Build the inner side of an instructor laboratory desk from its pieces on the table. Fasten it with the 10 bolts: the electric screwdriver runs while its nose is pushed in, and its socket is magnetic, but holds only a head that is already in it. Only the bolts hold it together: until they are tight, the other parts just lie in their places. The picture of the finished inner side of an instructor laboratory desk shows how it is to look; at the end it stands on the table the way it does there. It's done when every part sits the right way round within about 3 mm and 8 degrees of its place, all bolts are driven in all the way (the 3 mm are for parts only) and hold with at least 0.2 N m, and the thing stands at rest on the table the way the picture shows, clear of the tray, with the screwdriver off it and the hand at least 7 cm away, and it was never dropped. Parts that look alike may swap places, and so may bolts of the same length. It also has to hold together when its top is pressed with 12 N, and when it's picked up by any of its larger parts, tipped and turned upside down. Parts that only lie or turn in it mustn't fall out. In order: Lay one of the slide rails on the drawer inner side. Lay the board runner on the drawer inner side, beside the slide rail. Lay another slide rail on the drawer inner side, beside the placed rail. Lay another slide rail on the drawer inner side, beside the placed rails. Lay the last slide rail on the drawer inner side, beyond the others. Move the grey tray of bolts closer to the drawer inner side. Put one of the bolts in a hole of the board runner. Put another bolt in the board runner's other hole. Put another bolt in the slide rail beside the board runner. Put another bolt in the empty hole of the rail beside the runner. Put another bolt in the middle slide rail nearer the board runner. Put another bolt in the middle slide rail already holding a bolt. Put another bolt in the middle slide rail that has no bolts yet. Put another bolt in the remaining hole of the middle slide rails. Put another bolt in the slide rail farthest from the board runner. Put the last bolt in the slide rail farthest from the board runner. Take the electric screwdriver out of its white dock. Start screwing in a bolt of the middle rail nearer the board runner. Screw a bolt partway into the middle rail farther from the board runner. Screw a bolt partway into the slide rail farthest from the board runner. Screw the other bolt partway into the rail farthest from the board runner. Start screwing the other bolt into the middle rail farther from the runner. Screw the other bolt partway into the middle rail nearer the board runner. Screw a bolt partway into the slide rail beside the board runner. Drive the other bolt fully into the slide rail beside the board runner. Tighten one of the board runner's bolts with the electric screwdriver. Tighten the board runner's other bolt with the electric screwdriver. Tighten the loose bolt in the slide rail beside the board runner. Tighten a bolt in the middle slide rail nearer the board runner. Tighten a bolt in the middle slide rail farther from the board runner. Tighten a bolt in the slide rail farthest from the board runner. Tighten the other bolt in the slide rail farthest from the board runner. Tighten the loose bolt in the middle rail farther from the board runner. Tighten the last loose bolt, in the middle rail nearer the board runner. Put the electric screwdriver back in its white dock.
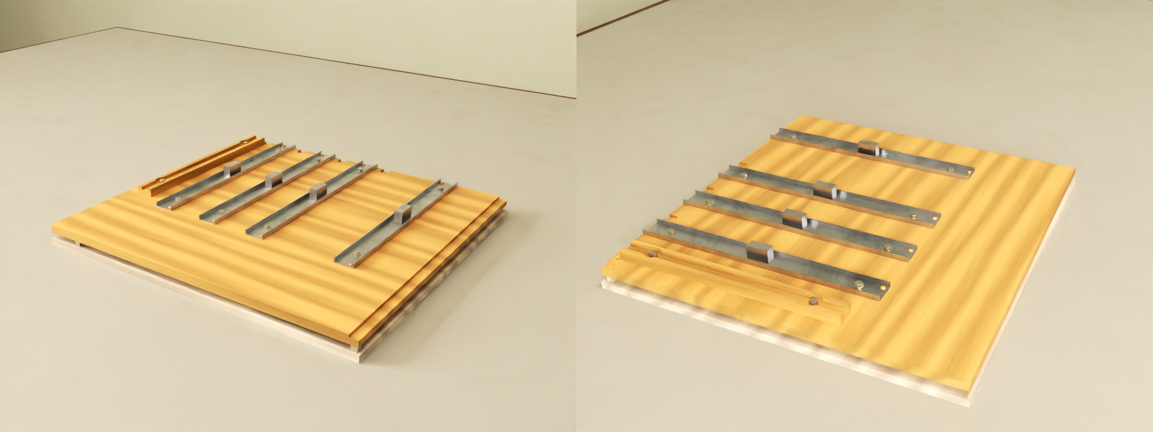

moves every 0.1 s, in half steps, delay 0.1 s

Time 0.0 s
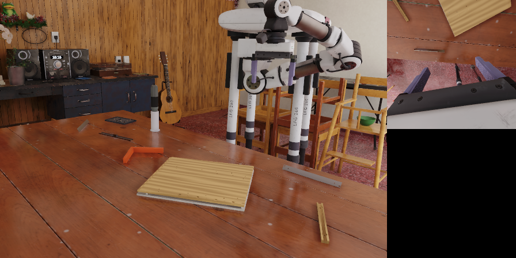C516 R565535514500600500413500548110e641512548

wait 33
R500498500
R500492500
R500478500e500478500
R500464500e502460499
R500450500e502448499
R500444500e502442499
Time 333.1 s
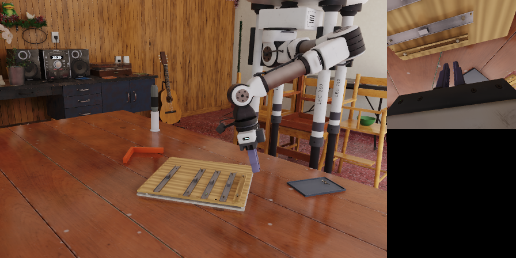C516 R555595476533594490528500596011e615500498

R612496541489502455500
R609494540489500455500
R607494540489500455500
R606496541488500457500e489486500
R599502539489500459500
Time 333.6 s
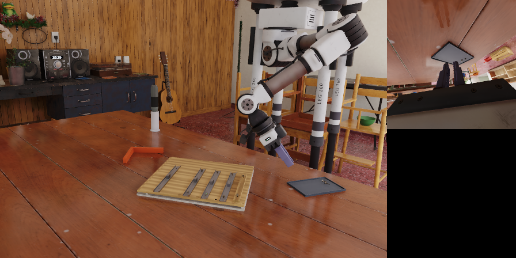C516 R584593486566573480528500596011e615493499

R583514532491500465500
R561528524494500474500
R535538514496500484500
R513538506
R503524501
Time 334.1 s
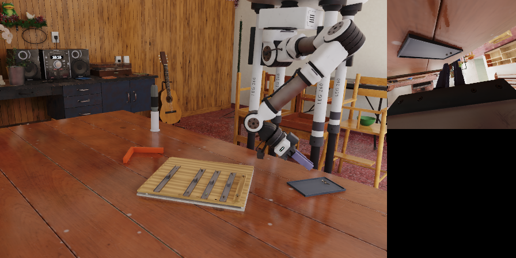C516 R598600491578557476529501596011e612500497

R500508500
hold
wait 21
R504500499
R516504496
R528510494502502499500
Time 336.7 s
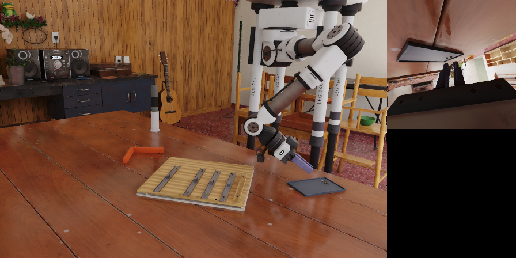C516 R598601491578557476529500596011e612501497

R535512491
R536514488500502500500
R532518490e512500504
R527522492
R516522496500502500500e510516503
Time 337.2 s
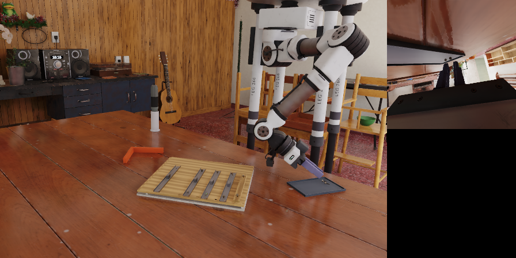C516 R607605488578557476530500595011e617501498

R506518500e514524503
hold
R500502500
hold
hold
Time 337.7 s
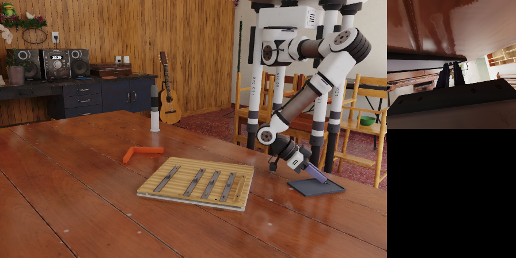C516 R608608488578557475531500595011e619504498

hold
hold
R500502500500500500497
hold
hold
R500502500501500502497
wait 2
